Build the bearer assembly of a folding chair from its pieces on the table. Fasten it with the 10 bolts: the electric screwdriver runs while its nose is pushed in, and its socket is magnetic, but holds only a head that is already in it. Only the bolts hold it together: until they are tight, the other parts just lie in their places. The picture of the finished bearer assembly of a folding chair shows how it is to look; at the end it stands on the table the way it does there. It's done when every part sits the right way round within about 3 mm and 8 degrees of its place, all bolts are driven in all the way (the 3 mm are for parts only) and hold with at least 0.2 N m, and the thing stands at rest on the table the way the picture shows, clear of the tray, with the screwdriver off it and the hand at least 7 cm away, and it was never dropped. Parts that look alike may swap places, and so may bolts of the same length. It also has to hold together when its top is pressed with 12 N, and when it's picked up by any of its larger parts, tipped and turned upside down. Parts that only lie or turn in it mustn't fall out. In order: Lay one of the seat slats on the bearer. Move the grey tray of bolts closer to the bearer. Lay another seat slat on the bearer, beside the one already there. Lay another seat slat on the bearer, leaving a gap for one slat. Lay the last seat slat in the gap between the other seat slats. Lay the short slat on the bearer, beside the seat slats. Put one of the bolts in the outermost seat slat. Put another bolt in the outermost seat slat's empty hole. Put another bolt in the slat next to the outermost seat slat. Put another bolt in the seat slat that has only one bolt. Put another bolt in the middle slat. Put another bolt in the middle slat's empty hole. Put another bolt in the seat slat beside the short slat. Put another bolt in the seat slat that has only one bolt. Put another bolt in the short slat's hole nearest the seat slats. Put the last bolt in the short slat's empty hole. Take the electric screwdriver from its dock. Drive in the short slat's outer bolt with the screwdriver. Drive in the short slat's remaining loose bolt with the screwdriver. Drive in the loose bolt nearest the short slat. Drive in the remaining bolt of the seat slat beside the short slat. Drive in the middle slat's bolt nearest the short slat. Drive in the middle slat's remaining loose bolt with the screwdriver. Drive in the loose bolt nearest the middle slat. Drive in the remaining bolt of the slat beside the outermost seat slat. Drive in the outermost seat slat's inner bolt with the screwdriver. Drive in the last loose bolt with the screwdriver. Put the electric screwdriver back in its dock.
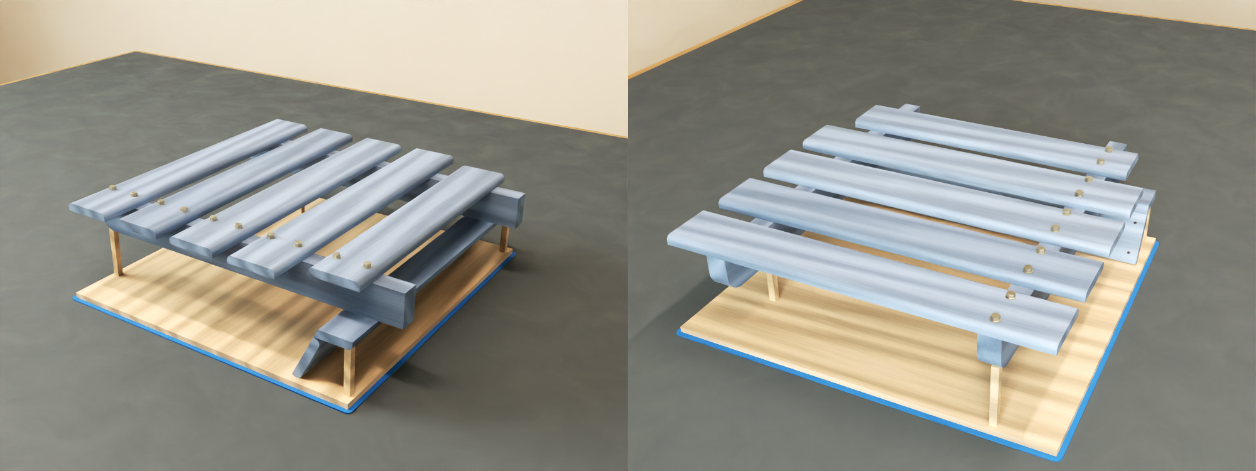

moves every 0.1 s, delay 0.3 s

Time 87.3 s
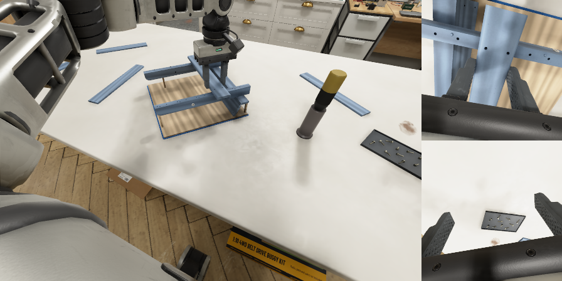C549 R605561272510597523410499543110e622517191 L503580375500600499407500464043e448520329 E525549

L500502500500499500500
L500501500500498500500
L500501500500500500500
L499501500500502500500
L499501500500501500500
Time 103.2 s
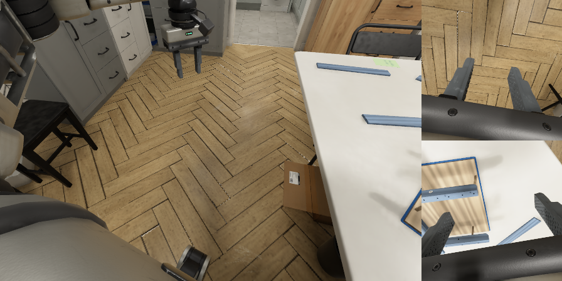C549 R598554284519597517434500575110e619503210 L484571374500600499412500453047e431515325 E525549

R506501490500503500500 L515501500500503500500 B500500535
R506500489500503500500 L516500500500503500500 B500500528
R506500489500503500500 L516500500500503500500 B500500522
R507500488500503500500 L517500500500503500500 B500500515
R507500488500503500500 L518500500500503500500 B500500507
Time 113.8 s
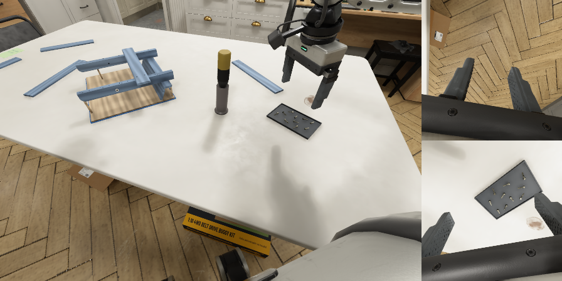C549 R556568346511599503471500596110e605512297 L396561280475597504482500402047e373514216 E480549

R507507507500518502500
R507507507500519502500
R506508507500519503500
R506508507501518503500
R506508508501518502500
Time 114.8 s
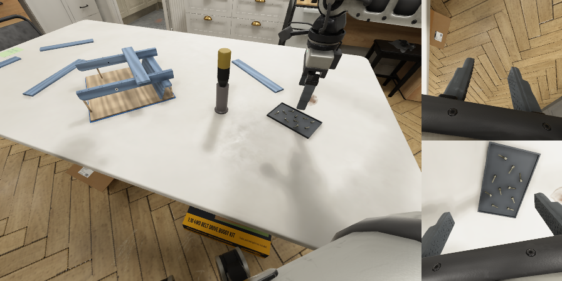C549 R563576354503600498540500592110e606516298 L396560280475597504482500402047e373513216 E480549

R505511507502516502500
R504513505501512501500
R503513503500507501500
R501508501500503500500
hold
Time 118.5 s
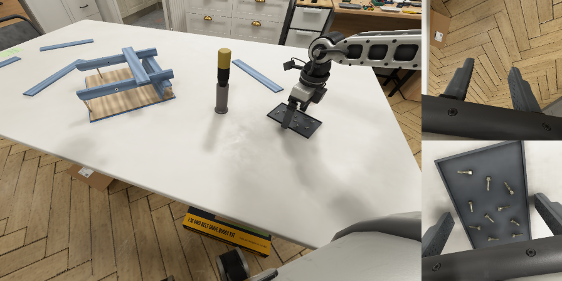C549 R568601358499600500572501569110e605525300 L396560280475597504482500402047e373513216 E480549

R500499501500500500472
hold
hold
hold
hold
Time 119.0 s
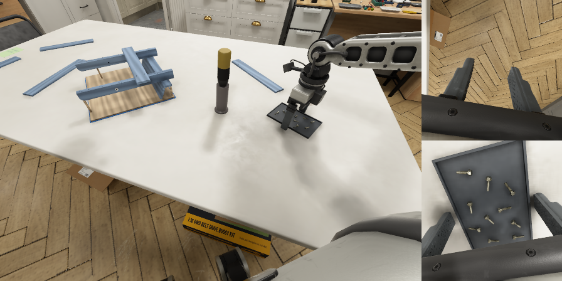C549 R568602358499600500572500569096e605525300 L396560280475597504482500402047e373513216 E480549

hold
hold
hold
hold
hold
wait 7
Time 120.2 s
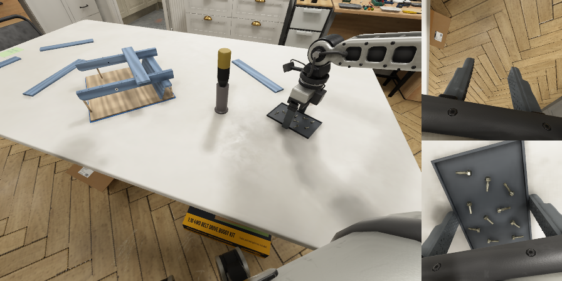C549 R568602358499600500572501570096e605525300 L396560280475597504482500402047e373513216 E480549

hold
hold
hold
hold
hold
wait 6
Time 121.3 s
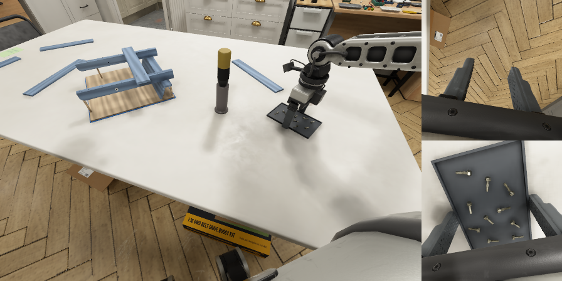C549 R568602358499600500572500570096e605525300 L396560280475597504482500402047e373513216 E480549

hold
hold
hold
hold
hold
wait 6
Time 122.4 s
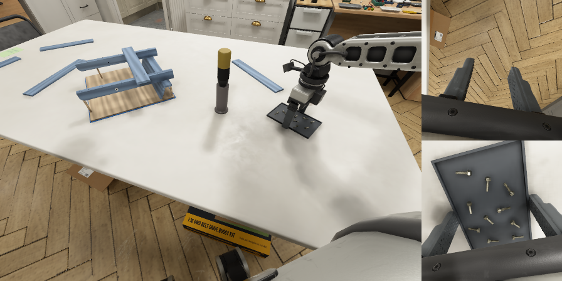C549 R568602358499600500572500570096e605525300 L396560280475597504482500402047e373513216 E480549

hold
hold
hold
hold
hold
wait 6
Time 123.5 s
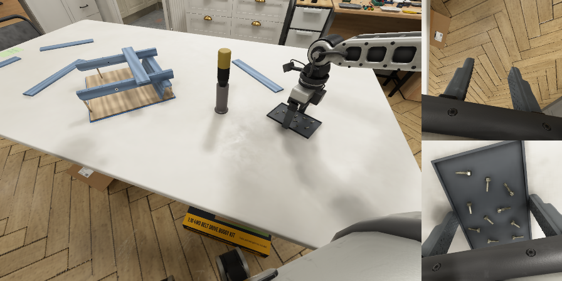C549 R568602358499600500572500570096e605525300 L396560280475597504482500402047e373513216 E480549

hold
hold
hold
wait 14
R500498500
R501496499
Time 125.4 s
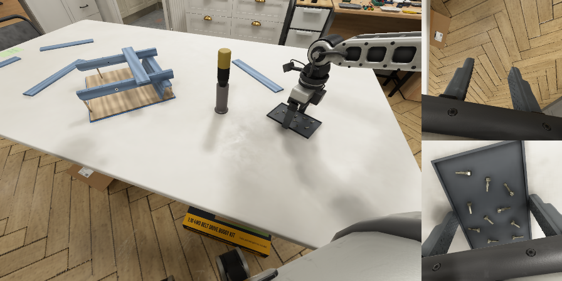C549 R568602358499600500572500570096e605525300 L396560280475597504482500402047e373513216 E480549

R501493499
R500491500
R498489501
R499488501
R500489500
hold
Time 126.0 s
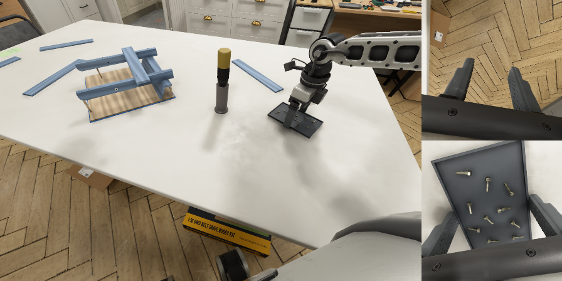C549 R568601358499600500572501569096e605525299 L396560280475597504482500402047e373513216 E480549

hold
hold
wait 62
R499492500
R499482500
R499468500
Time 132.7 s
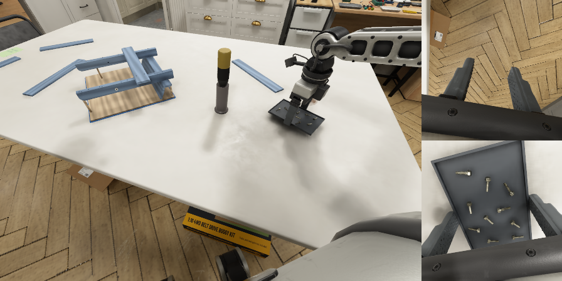C549 R568598358499600500572501569096e606524299 L396560280475597504482500402047e373513216 E480549

R498457499
R493451497
R484451492
R473459485
R462472480
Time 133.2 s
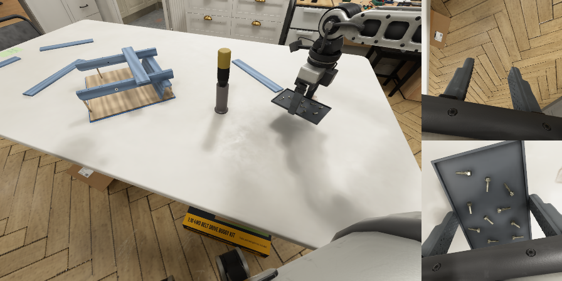C549 R567585358499600500572501569096e607522298 L396560280475597504482500402047e373513216 E480549

R455484476
R453492475
R454496476
R454497477e481488514
R454497478
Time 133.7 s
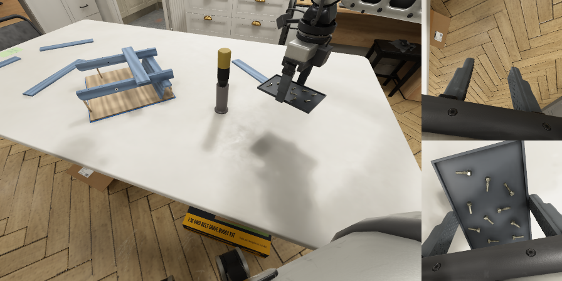C549 R550570348499600500572500569096e604517299 L396560280475597504482499402047e373513216 E480549

R454496478
R453496479
R451496481e466486518
R449496485
R449498489
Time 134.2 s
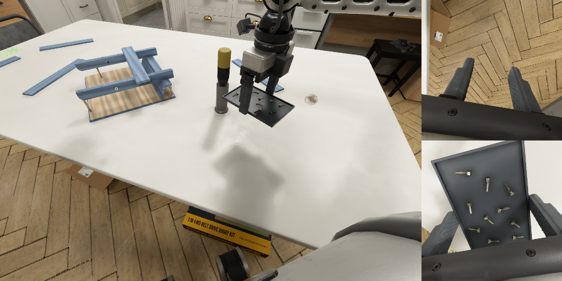C549 R525569337500600500572501569096e593512307 L396560280475597504482500402047e373513216 E480549

R448499491e454492514
R448498493
R448496495
R449496498
R449497500
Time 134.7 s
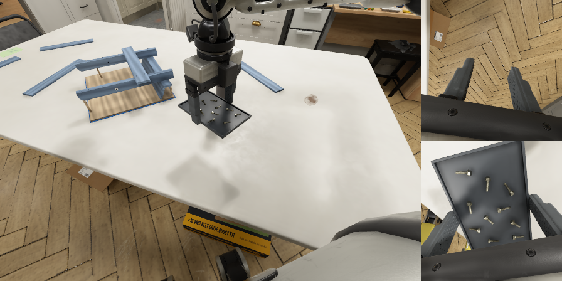C549 R495570330500600499572501569096e566506318 L396560280475597504482499402047e373513216 E480549

R450498501
R453502501e454502497
R459506501
R467512501
R476515501
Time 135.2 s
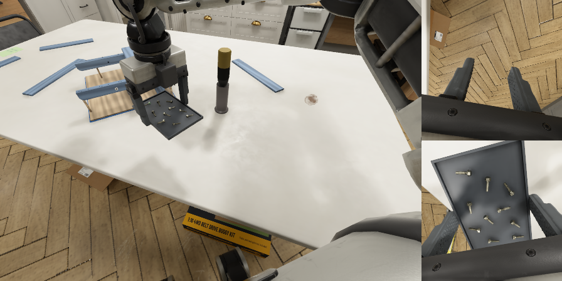C549 R471570329500600499572501569096e545507320 L396560280475597504482500402047e373513216 E480549

R485517501
R491516502
R495514502
R497513500
R499511499
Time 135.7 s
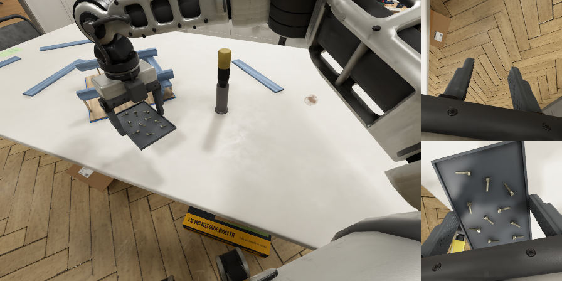C549 R457579330499600499572501569096e528512318 L396560280475597504482500402047e373513216 E480549

R500509499
R500507500
R500507500
R500507500
R500507499
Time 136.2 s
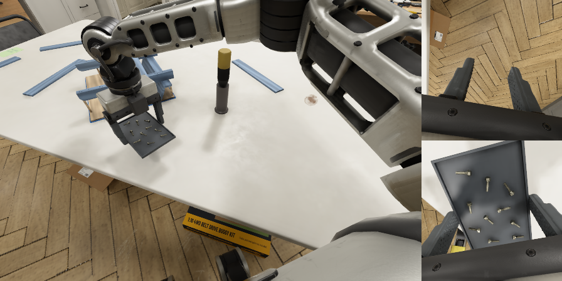C549 R456587330499600499572501569096e526517319 L396560280475597504482500402047e373513216 E480549

R500507499
R500508499
R500508500
R500507500
R500506500
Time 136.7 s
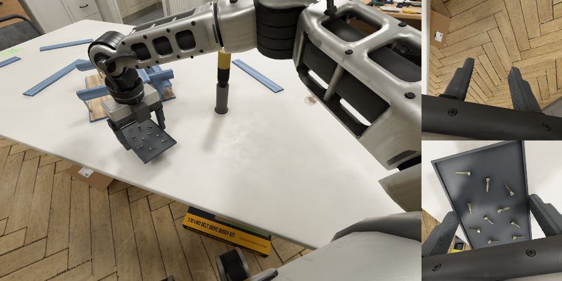C549 R456593330499600500572501569096e525520319 L396560280475597504482500402047e373513216 E480549

R500506500
R500507500
R500507500
R500506500
R500505500
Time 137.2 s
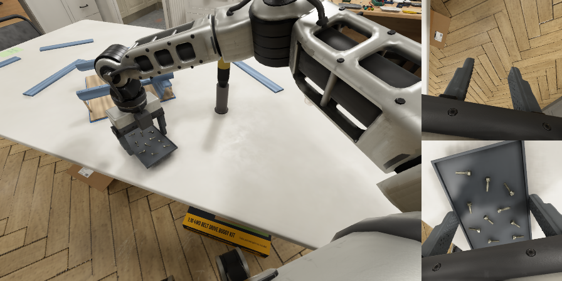C549 R455598330499600500572501569096e524523319 L396560280475597504482500402047e373513216 E480549

R501504499
R501501499
hold
hold
hold
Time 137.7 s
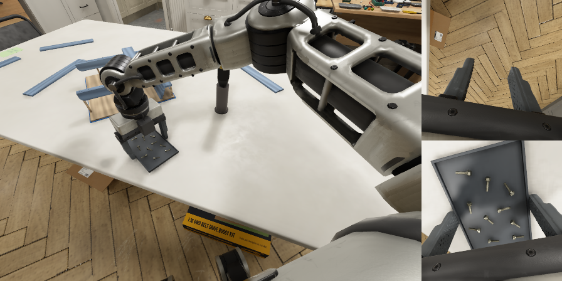C549 R456602330499600500572501569096e524525319 L396560280475597504482500402047e373513216 E480549

hold
hold
hold
hold
R500500500500500500514
R500500500500500500512
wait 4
R500499500
